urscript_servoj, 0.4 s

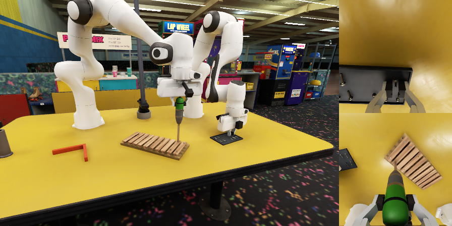R joints 27 20 21 110 -8 52 52, 479 88 216, -2 -1 -100, 0 -100 1, 36. L joints -19 21 6 154 -25 5 26, 446 413 15, 0 0 -100, -26 97 0, 10. Camera 1155 -174 401, -91 29 -30, 30 95 1
servoj([0.4677, 0.3559, 0.3747, 1.9251, -0.1458, 0.9096, 0.9109]) # right
rq_move(140) # right
servoj([-0.3313, 0.3748, 0.1017, 2.6818, -0.4298, 0.0953, 0.4523]) # left
rq_move(222) # left

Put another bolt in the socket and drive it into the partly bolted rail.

servoj([0.4678, 0.3572, 0.3734, 1.9367, -0.1491, 0.8881, 0.9144]) # right
rq_move(255) # right
servoj([-0.3358, 0.3757, 0.1053, 2.6770, -0.4275, 0.0997, 0.4486]) # left
